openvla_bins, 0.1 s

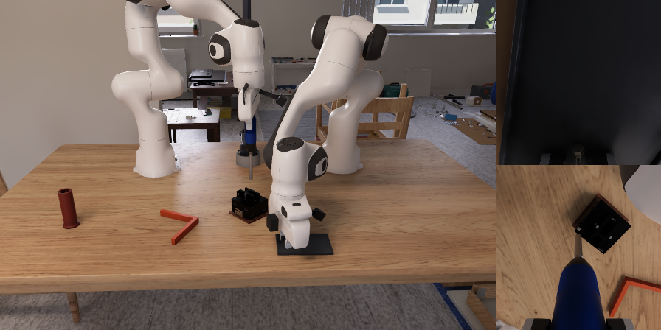R 8 -127 1205, 4 91 41, -14 41 -90, 34. L 104 206 1110, 0 93 38, 29 36 -89, 14. Camera 631, 0 -92 -38

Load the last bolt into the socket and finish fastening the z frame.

128 128 128 128 128 128 0 128 128 128 128 128 128 36
